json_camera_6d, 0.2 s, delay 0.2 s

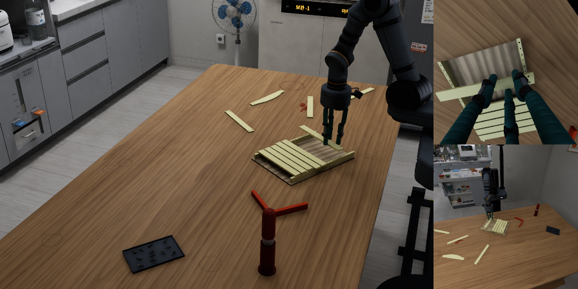R 404 -19 1788, 2 87 49, 88 22 -43, 35. Base. Camera 945, -2 -87 -49
{"arm": {"position": [0.404, -0.019, 1.788], "rotation": [0.482, -0.435, 0.760, 0.876, 0.219, -0.430], "gripper": 0.035}, "base": [0.000, 0.000, 0.000]}

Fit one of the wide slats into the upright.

{"arm": {"position": [0.402, -0.016, 1.786], "rotation": [0.436, -0.446, 0.781, 0.900, 0.198, -0.390], "gripper": 0.031}, "base": [0.000, 0.000, 0.000]}
